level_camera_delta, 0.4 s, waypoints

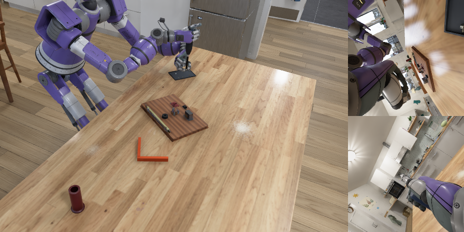R 171 610 1532, 70 -8 71, 71 -2 -70, 0, tips 66 95 80, 22 42 81, 5 40 79, -11 37 76. L 137 832 1482, 49 19 -85, 86 2 50, 0, tips 18 -40 106, 19 -53 107, 6 -45 63, -10 -43 55. Base. Camera 1717, 5 62 79, 100 -8 0

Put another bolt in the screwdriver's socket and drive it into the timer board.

R500499500499500500500t498501500i500501494m500502495r500500496 L499499500t501497498i501505497m500500500r500501501 B500500500
